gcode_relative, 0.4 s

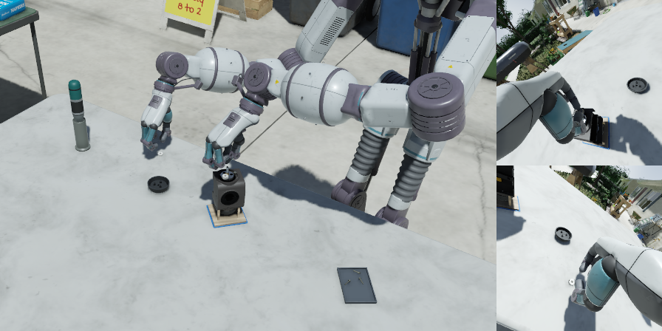R 668 -407 38, 0 0 -100, 94 35 0, 9, tips 25 37 133, 26 80 135, 8 55 93. L 676 -72 161, 0 0 -100, -100 -9 0, 1, tips 25 -43 133, 27 -72 136, 9 -56 79. Base. Camera 1482 913 1112, -54 -59 -60, -76 64 5

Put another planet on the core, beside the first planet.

T1 G91 G1 X0.0 Y0.0 Z0.0 A0.0 B0.0 C0.0 S9.7
T2 G91 G1 X1.5 Y1.9 Z-13.9 A0.2 B0.0 C0.3 S0.0
